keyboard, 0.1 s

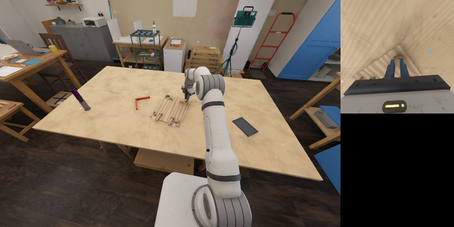R 139 620 727, -1 100 0, 59 1 -81, 13. Base. Head 10 48. Camera 675, 0 74 67, 100 0 0

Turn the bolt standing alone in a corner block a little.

> f2
